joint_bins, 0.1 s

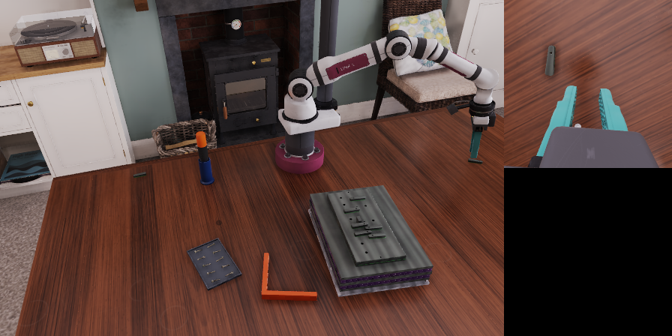R joints -66 59 58 -22 67 -7, 234 507 836, 8 7 -99, 83 -55 3, 25. Camera 1127 -416 1604, -79 17 -59, 25 97 -5

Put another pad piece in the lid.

123 138 113 126 135 133 71
